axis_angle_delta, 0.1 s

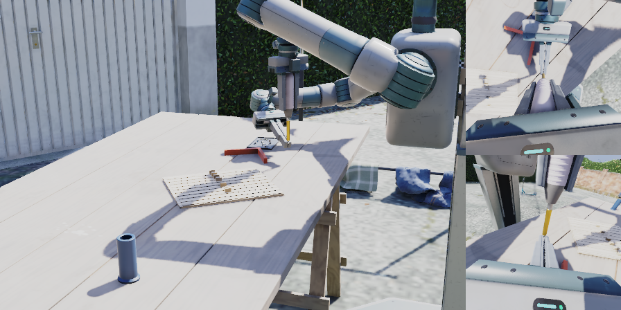R 479 -170 69, -59 71 -39, 76 65 0, 2. L 472 -160 200, -1 0 -100, -62 -78 1, 35. Base. Camera -41 1696 618, 34 -89 -29, -94 -35 -2

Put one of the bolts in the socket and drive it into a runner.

right position: 0.1 -0.1 0.3; rotation: -0.74 -0.67 0.00 5.4; gripper: 0.0
left position: 0.0 0.0 0.0; rotation: 0.00 -1.00 0.04 0.5; gripper: 0.0
base: 0.0 0.0 0.0
